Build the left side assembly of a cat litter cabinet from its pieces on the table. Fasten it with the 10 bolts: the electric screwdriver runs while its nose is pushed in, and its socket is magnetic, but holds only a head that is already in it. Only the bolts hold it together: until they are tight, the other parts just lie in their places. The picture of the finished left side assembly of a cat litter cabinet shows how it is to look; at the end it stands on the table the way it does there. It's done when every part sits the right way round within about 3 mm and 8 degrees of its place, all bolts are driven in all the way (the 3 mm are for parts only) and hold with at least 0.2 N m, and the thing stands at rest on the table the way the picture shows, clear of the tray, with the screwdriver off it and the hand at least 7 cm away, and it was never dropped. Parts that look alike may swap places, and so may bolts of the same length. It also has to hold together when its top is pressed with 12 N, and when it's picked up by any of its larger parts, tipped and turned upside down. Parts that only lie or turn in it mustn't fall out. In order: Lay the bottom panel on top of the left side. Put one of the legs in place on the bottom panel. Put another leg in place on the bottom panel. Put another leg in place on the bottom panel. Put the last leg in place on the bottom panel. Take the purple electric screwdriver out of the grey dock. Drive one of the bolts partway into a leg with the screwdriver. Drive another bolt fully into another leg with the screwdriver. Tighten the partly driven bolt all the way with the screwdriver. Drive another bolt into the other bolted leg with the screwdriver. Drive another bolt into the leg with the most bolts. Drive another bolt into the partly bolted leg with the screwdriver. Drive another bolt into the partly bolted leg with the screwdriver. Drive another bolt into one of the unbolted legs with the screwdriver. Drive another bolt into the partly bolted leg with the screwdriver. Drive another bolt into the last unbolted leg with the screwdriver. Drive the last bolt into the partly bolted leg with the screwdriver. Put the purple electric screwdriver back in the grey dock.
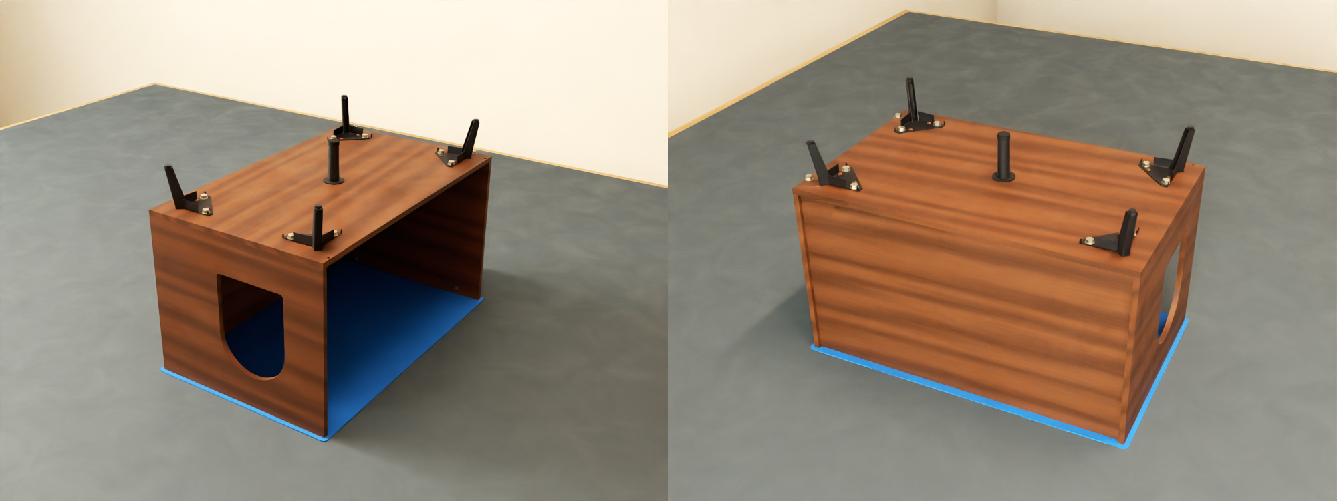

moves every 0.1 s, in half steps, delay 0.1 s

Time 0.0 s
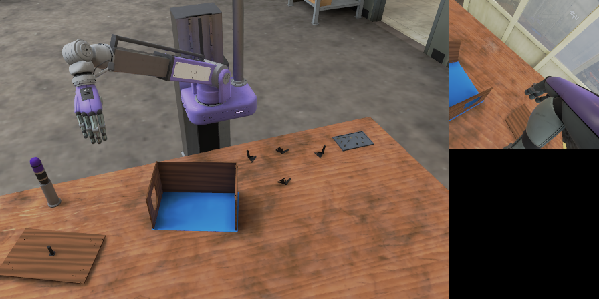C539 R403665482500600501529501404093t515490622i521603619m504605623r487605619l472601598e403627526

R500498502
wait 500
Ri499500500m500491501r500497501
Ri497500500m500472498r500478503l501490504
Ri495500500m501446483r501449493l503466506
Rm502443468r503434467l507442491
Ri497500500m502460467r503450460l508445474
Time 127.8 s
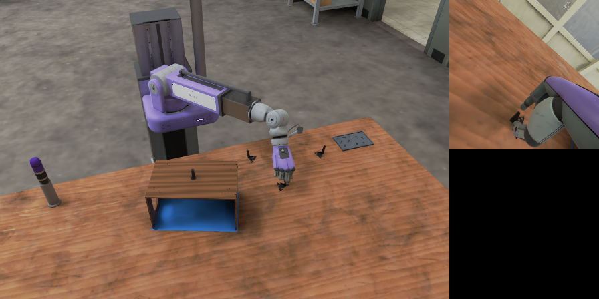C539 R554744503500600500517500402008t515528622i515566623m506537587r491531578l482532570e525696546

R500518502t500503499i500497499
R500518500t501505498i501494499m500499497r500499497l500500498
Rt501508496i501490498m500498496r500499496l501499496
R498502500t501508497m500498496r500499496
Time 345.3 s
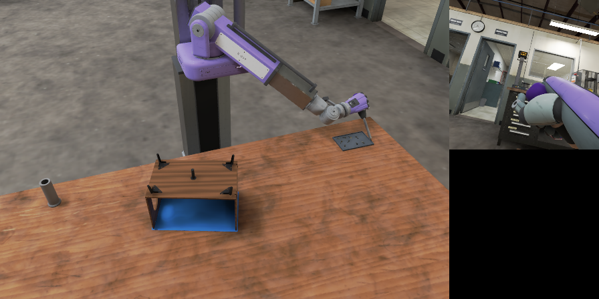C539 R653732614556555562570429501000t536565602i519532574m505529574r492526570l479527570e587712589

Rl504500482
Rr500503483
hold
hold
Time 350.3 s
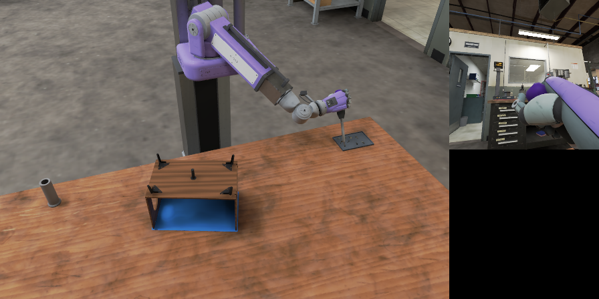C539 R620706584569538562566431469000t536566601i519532574m505529574r492526570l480527570e550696573

R424456432516512499500r499503484
R422458430516512499500t497506497
R424458428516510497500
R424458430516510497500
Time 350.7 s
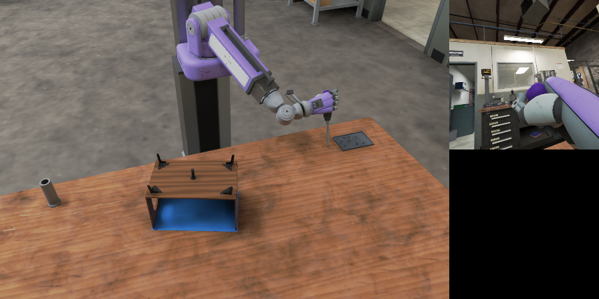C539 R605697569574529560562435456000t536566602i519532574m505529574r492526570l479527570e535691566

R424456428514510497500i500499482
R424456428514510497500
R424456428514510497500
R422458430516512497500m501500499
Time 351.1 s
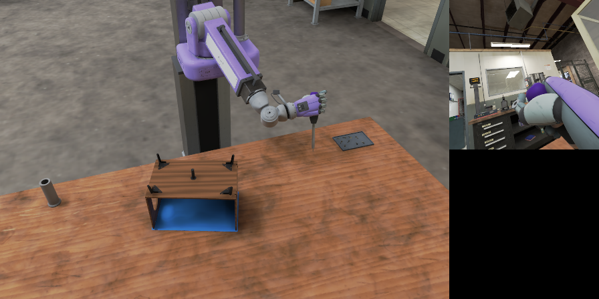C539 R589689554579521558557439445000t536565602i519532574m505529574r491526570l479527570e522687558

R420458430516512497500
R418458430514510495500
R418456430514510495500i501499482l504500482
R420458432514512495500t498506496
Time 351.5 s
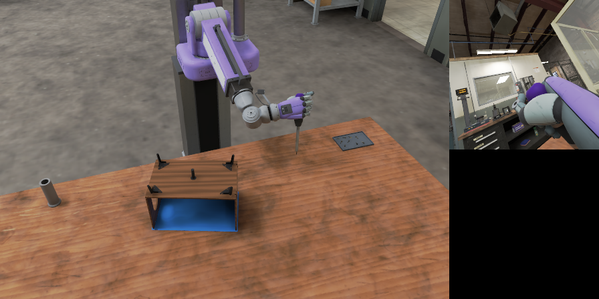C539 R573680540584513553550444434000t536565602i519532574m506529574r491526570l479527570e508682551

R420458430516512495500m500501499r500503483
R420458428516512497500
R422460426516512497500
R424460426516512497500
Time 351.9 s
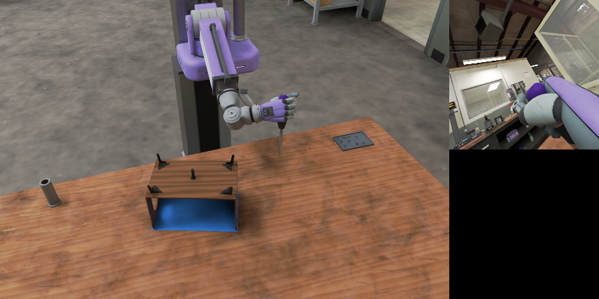C539 R557671525588505547543451424000t536566601i519531574m506529574r492526570l480527570e495677544

R424460428518514497500m499500499
R422458428518514497500
R424462430518514497500
R424464430516514495500t499506497l503500483
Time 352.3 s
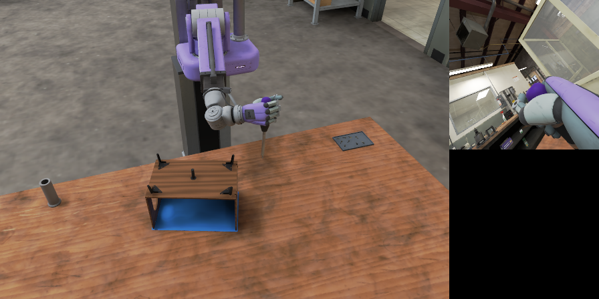C539 R543664511592499540536460416000t536566601i519531574m505529574r492526570l480527570e486673538

R430468438516512495500
R441472449514510497500
R450482463510510497500
R456492474508508498500
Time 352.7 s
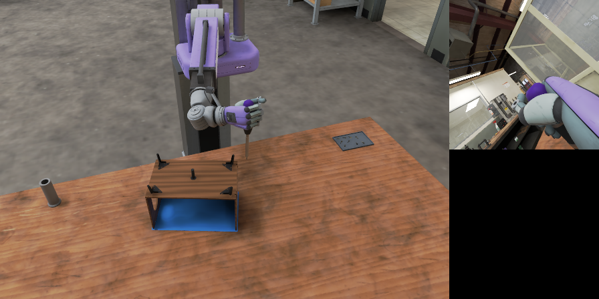C539 R528657497595492531527470409000t536565602i519531573m505529574r492526569l479527570e474668531

R467506486
R478516495504502500500m501499499
R486520503502502500500
R492518506
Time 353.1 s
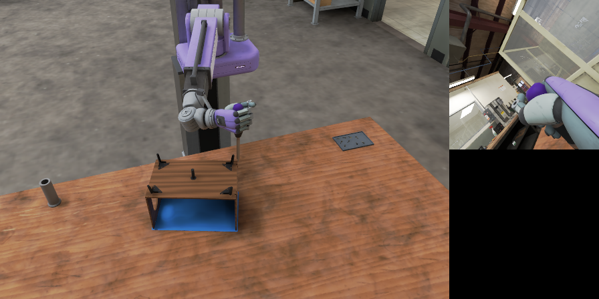C539 R522659494596489527524473407000t536565602i519531573m506529574r492526569l479527570e470671531

R496510506r501503484
hold
R498498502
Rt498507496
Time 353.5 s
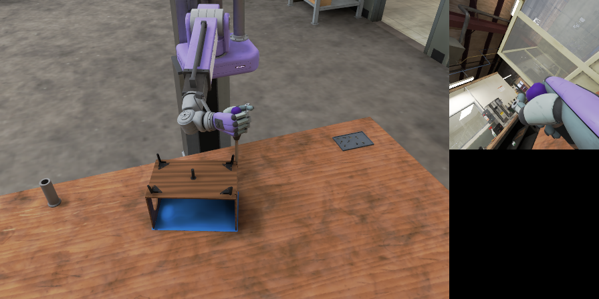C539 R521662495596489527523473407000t537565602i519531573m506528574r492526570l479527570e470672531

Rr500503484
R500498502500500502500
Rm499500499
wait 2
Rr499503484
Rt497507495m500501499
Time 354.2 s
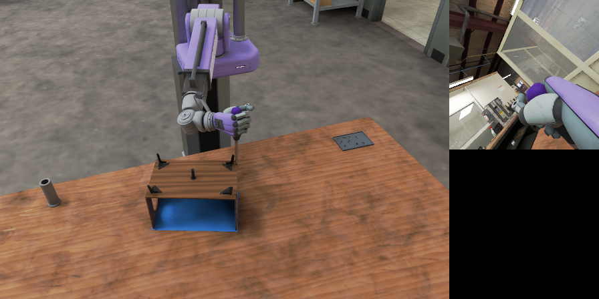C539 R521662495596489527523473407000t536565602i519531573m505529574r492526570l479527570e470672531

hold
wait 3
Rr500503484l504500483
Rm501500499
Rt498506497
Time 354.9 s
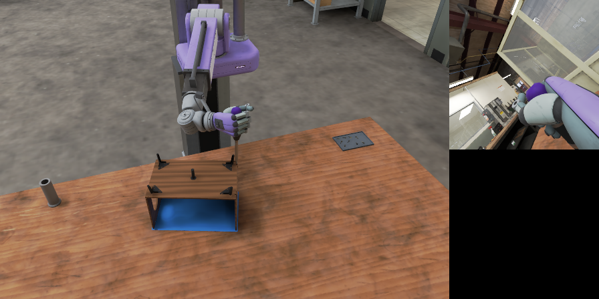C539 R521662495596489527523473407000t536566601i519531573m505529574r492526570l480527570e470672531

hold
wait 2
Rm500499499
Rt498506496
hold
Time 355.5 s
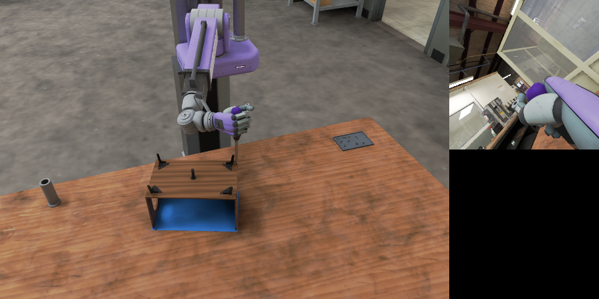C539 R521662495596489527523473407000t536566602i519531573m506528574r492526570l480527570e470672531

hold
Rl503500483
Ri501500482
hold
Rm499500500
hold
Rt498505497
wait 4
Rm501501499
hold
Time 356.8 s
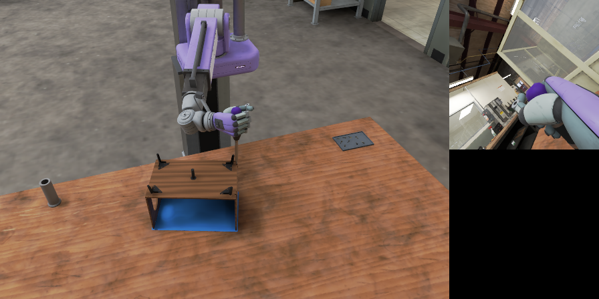C539 R521662495596489527523473407000t536565602i519531573m505529574r492526570l479527570e470672531

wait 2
R498498502m500500499
R500502502
R500504502t498506497
hold
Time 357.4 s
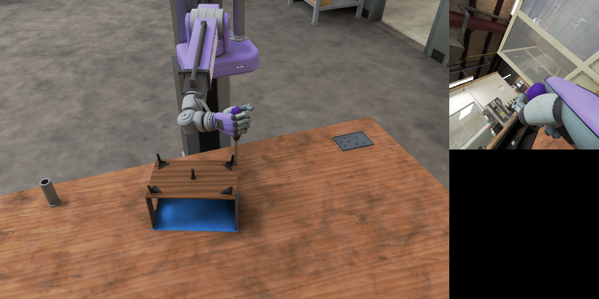C539 R521662495596489527523473407000t536565602i519531573m506529574r492526570l479527570e470673531

R498500502
R498500502m500499499
hold
hold
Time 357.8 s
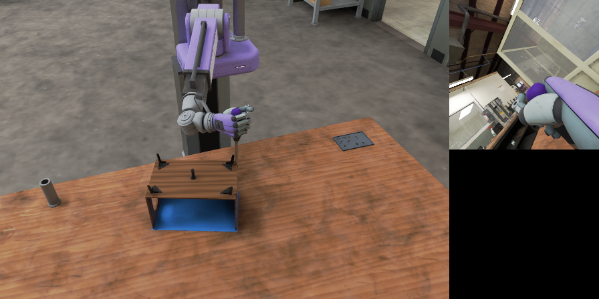C539 R521663495596489527523473407000t536565602i519531573m506529574r492526570l479527570e470673531

hold
R498498502
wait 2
R500498502
R500500502
Rt498506496
R500500502
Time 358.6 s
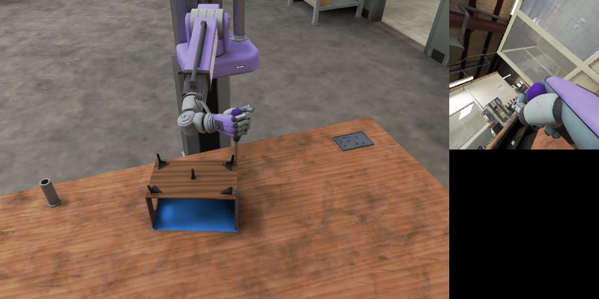C539 R521663495596489527523473407000t536565602i519531573m506529574r492526570l479527570e470674531

R498502502m499500499
R498502502
R498502502
hold
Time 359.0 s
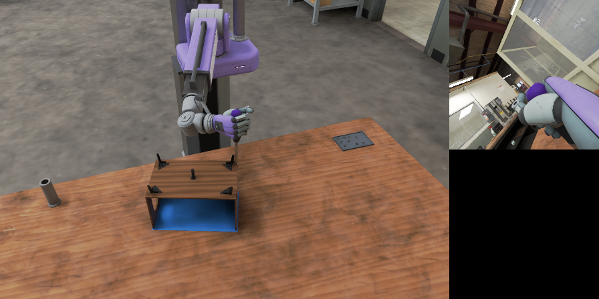C539 R521664495596489527523473407000t536565602i519531573m505529574r492526570l479527570e470674531

Rm500501499
R500498500
Rm501501499
R500498502m501500499
hold
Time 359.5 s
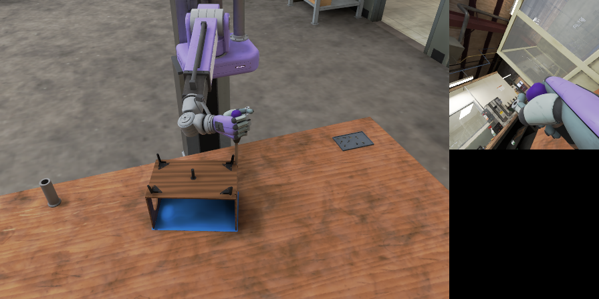C539 R521665495596489527523473407000t536565602i519531573m506529574r492526570l479527570e470675531

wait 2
R498500502
hold
Rl504500483
R500498500
Rm500499499
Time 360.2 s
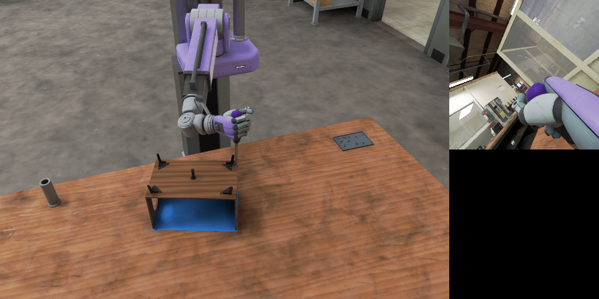C539 R521665495596489527523473407000t536565602i519531573m506529574r492526570l479527570e470675531

Ri501499483
R498500502
hold
R500498502r500503484
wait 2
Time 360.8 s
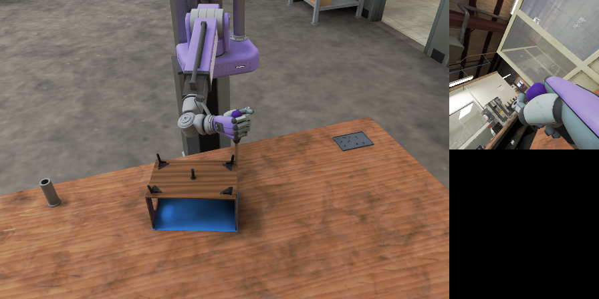C539 R522665495596489527523473407000t536565602i519531574m506529574r492526570l479527570e470675531

Rl503500483
hold
hold
hold
hold
hold
Rm500501500
Rt498506496
hold
hold
hold
Rm499500499
hold
hold
hold
Rm500499499
hold
Rm501499499
Ri500500483
Rm501500499
hold
Rt498506497
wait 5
Ri501499483
hold
hold
Rm499501499
hold
hold
Rm500500499
hold
Rt498507496
hold
hold
hold
R498498502m501500499
R498498504
Rm501499499
R498498504
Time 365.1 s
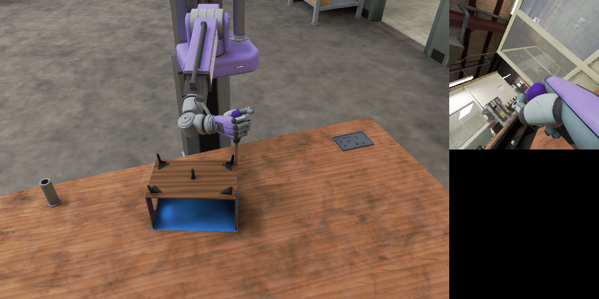C539 R521665495596489527523473407000t536565602i519531573m506529574r492526570l479527570e470675531

R498498504
Rm500500499
R500498504
hold
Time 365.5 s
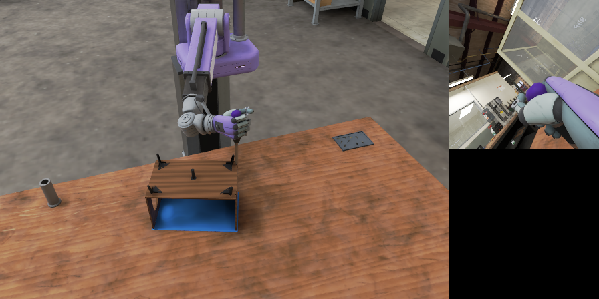C539 R521665496596489527524473407000t536565602i519531574m506529574r492526570l479527570e470675532

hold
R498498500
R498496498m499500499
R498496498
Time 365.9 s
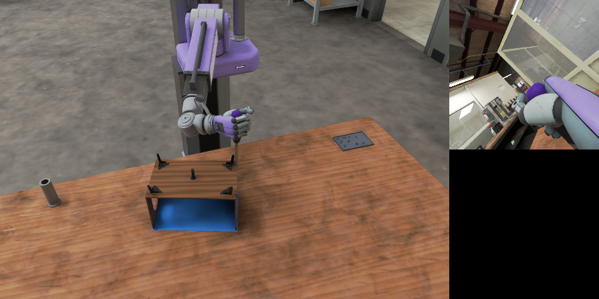C539 R521665495596489527524473407000t536565602i519531573m506529574r492526570l479527570e470675531

hold
hold
hold
hold
hold
hold
Rm501500499
Rt498506496
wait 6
Rr499503484
hold
hold
Rm499500499
hold
hold
Rr500503484
hold
Ri501500483
Rm501501499
hold
hold
hold
hold
hold
Rm500499500
hold
hold
hold
hold
Rm500500499
hold
hold
hold
hold
Rm499500499
Rr500503484
hold
hold
hold
hold
Rm501500499l504500483
hold
hold
hold
Ri501499483
hold
hold
hold
hold
Rl503500483
hold
hold
Rm500501499
hold
hold
hold
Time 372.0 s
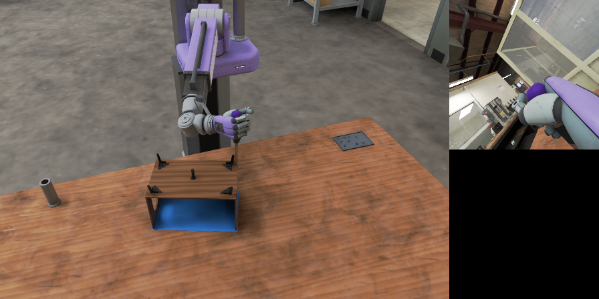C539 R521665495596489527523473407000t536565602i519531574m505529574r492526570l479527570e470675531

hold
hold
Rm500500499
hold
Rm499499499
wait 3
R500498502
Rt498505497m501500499
hold
R498498502
hold
hold
R500500500
Rt498506497
R498498502
hold
hold
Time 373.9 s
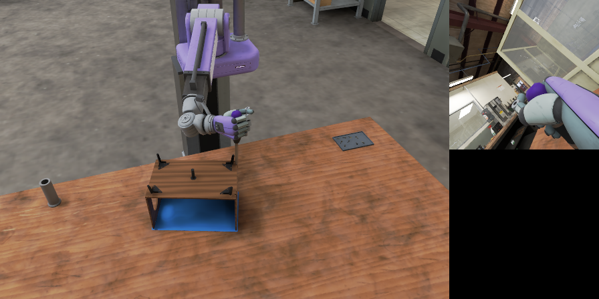C539 R521665495596489527523473407000t536565602i519531573m506529574r492526570l480527570e470675531

hold
hold
hold
hold
hold
Ri500500483
hold
Rm499500499
hold
hold
hold
hold
hold
Rt497507496i501499483m501501499
hold
hold
hold
Rm500500499
hold
hold
hold
Rt498507495m500499499
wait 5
Rr500503485
Rt498506497
hold
hold
hold
hold
Rl504500482
Ri501500483
hold
hold
Rm500500499
hold
R498498500500500500500
Rl503500483
R498502502502500498500
R500504502t499506496
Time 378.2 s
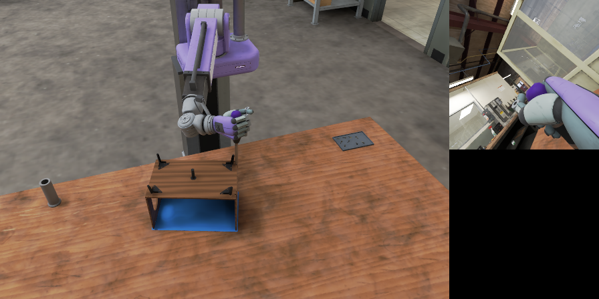C539 R521665495596488527523473406000t536565602i519532574m506529574r492526570l480527570e470675531

R500506502
R498506500502500498500
R498504500
Rm500501500
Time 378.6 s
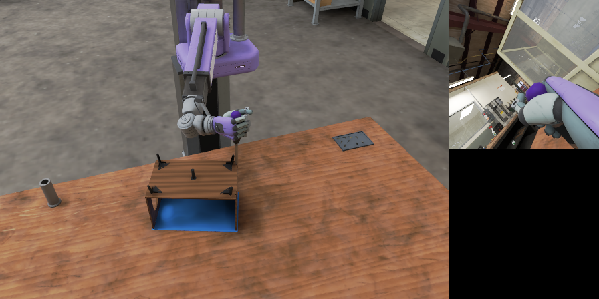C539 R521666495595488527523473407000t537565602i519531573m506529574r492526570l480527570e470676531

R500504500
Ri501499483
Rr499503484
hold
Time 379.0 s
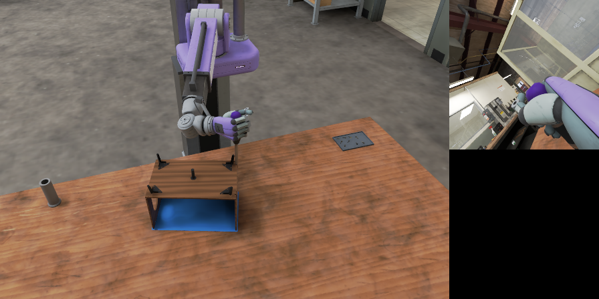C539 R521666495596489527523473407000t537565602i519531573m506529574r492526570l480527570e470676531

hold
Rm499500499
hold
Rm500499499
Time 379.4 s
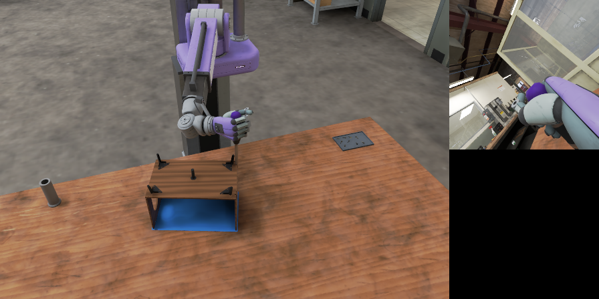C539 R521666495596488527523473407000t537565602i519531573m505529574r492526570l480527570e470676531

Rt497506497
R500504500
hold
Rm500500499
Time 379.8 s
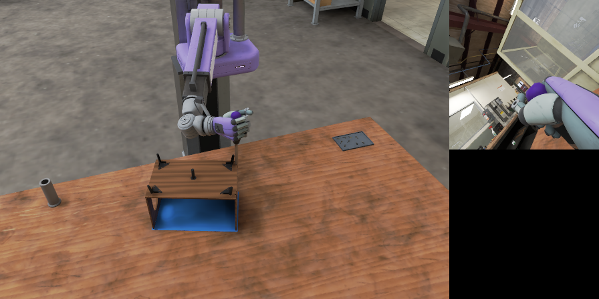C539 R521666495596488527523473407000t536565602i519531573m505529574r492526570l480527570e470676531

R498498502
R498496502500500498500
R500496502500500500500
R500496502
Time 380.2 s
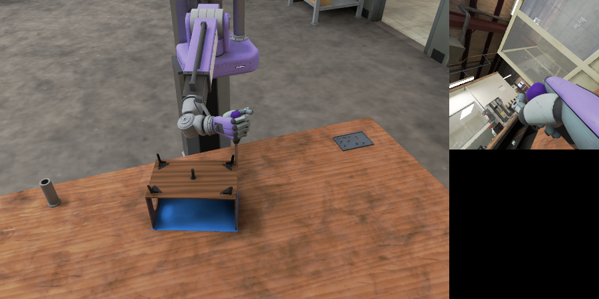C539 R521666495596489527524473407000t536565602i519531573m505529574r492526570l480527570e470676531

Ri500500483
Rt498507496
hold
hold
